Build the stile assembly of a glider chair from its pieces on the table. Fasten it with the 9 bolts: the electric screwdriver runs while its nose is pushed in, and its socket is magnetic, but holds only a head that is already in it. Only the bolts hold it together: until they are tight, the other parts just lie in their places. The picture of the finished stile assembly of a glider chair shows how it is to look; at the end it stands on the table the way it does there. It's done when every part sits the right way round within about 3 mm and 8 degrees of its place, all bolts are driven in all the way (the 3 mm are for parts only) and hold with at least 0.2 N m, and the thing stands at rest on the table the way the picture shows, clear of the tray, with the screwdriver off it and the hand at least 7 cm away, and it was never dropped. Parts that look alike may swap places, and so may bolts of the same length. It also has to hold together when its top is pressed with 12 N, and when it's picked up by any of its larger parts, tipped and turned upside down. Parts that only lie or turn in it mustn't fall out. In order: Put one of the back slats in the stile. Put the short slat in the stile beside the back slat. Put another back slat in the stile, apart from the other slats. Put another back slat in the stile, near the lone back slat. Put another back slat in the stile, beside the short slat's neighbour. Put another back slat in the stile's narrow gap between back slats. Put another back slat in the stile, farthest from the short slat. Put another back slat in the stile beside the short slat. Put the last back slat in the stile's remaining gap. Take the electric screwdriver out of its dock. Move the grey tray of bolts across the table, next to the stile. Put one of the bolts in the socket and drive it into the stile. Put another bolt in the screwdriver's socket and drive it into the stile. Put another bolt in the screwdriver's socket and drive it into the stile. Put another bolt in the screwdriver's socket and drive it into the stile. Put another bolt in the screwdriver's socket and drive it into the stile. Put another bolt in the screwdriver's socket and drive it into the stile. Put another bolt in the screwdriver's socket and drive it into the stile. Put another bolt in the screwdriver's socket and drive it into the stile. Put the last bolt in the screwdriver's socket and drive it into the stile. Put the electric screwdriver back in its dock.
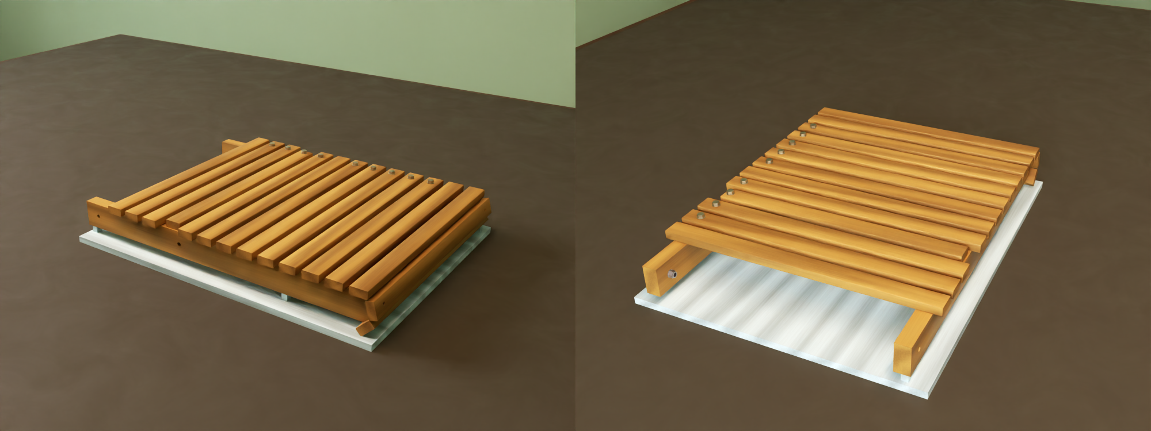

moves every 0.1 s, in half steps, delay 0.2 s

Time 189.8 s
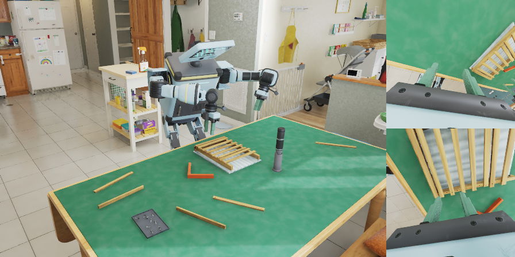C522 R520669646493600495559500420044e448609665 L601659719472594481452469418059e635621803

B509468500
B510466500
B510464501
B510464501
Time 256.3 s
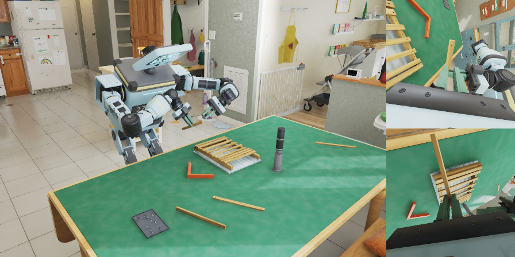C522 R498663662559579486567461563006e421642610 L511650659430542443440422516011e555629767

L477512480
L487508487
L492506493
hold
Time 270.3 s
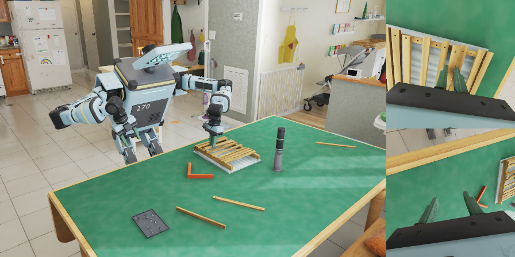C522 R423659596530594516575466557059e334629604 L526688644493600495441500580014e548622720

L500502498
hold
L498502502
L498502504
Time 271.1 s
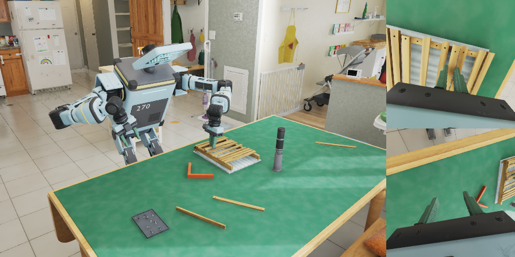C522 R423659596530594516575466557059e334629604 L525689644493600495441500581014e548622720

L502502496
L502502496
L502502496
L502502496
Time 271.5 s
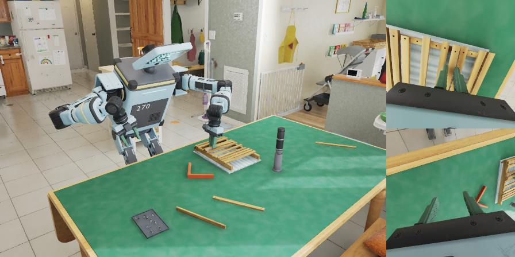C522 R423659596530594516575466557059e334629604 L525689644493600495441500580014e548622720

L500502498
L496502500
hold
L496502500
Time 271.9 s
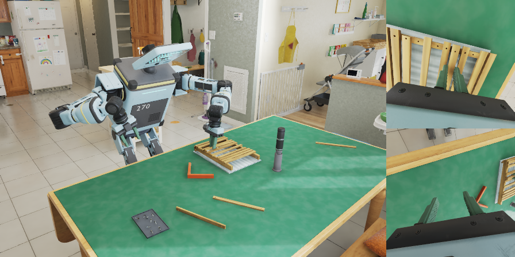C522 R423659596530594516575466557059e334629604 L526690643493600495440500580014e548623720

hold
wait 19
L498500500500500500515
L498500500500500500505
hold
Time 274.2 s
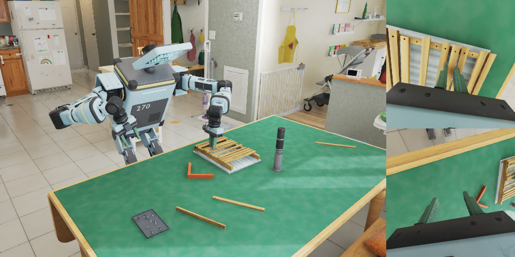C522 R423659596530594516575466557059e334629604 L525690643494600496441500580014e548623719

hold
hold
hold
hold
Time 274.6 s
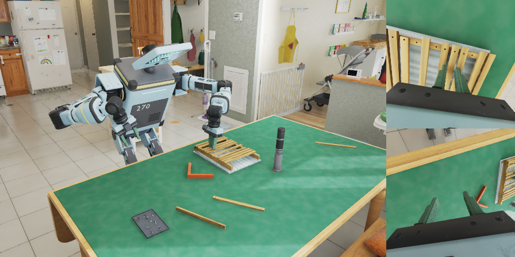C522 R423659596530594516575466557059e334629604 L525690643494600496441500580019e548623719

L500496500
L500492500500500500503
L500482500
L500470500500500500509
L500452500
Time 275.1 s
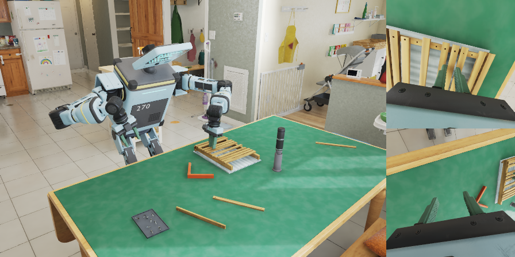C522 R423659596530594516575466557059e334629604 L525689643494600496441500580022e548622720

L498438502500500500509
L500430502
L500436502500500500504
L500450500
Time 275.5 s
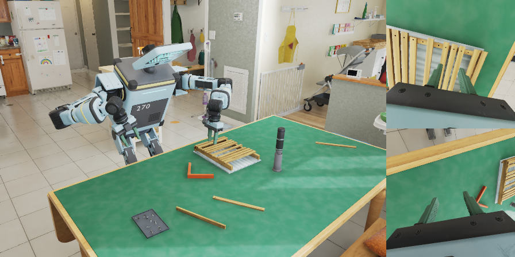C522 R423659596530594516575466557059e334629604 L525680643494600495441500580040e548618720

L500468500
L500484500
hold
hold
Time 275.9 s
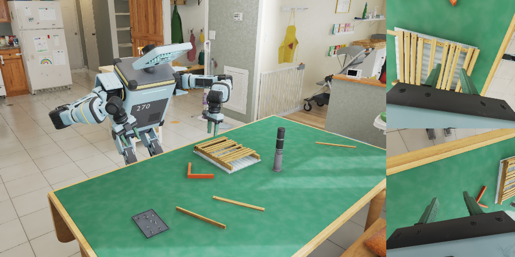C522 R423659596530594516575466557059e334629604 L525669644494600495441500580044e549613721

hold
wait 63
B500496507
B499489522
B498481540
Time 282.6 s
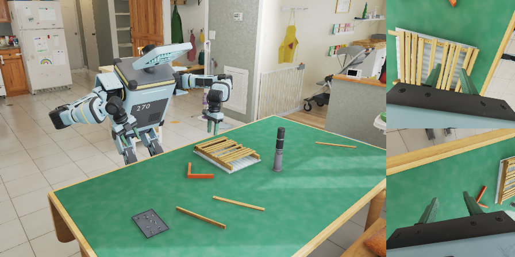C522 R423659596530594516575466557059e334629603 L525668644494600495440500580044e548613721

B498474552
B498471559
B498471558
B498475551
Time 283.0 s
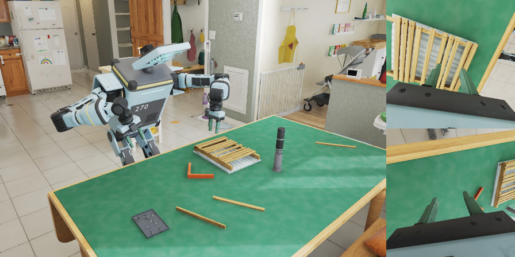C522 R432659593528594520567466566059e345629587 L528668654494600494431500572044e540613735

B499482537
B499491520
B499495511
B496492519
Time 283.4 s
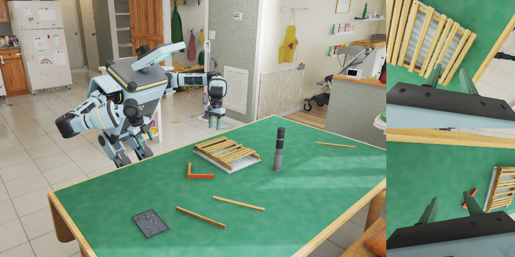C522 R443659591525594523558466574059e355629575 L529668664495600494422500562044e531613745

L500500500 B493483537
B491475552
B490471559
B491471559
